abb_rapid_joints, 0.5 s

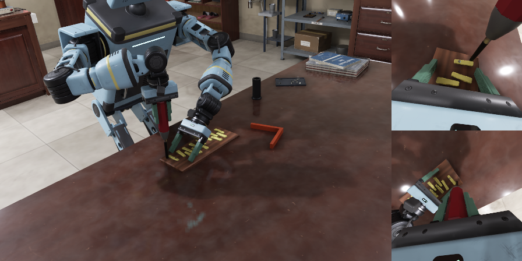R joints 115 44 -76 100 -92 102 -104, 524 -238 176, -1 -2 -100, -35 -94 2, 33. L joints 113 -5 -117 59 -31 24 -64, 554 -198 27, 3 -77 -63, -100 -4 0, 89. Torso joints 371. Base. Camera 1437 -889 731, -66 58 -48, 69 72 -8
T_ROB_R: MoveAbsJ [115.1,44.4,-76.5,100.1,-91.9,101.7,-104.4], vmax, fine, tool0;
T_ROB_R: g_MoveTo 33.3;
T_ROB_L: MoveAbsJ [113.1,-4.8,-117.3,59.3,-31.2,24.0,-63.8], vmax, fine, tool0;
T_ROB_L: g_MoveTo 89.2;
Set_torso [370.6];
Set_base [0.0,0.0,0.0];

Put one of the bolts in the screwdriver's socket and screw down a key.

T_ROB_R: MoveAbsJ [115.9,44.2,-75.6,99.3,-90.8,102.3,-104.9], vmax, fine, tool0;
T_ROB_R: g_MoveTo 0.2;
T_ROB_L: MoveAbsJ [112.9,-5.0,-117.4,58.7,-31.2,24.5,-63.7], vmax, fine, tool0;
Set_base [0.0,0.1,0.0];
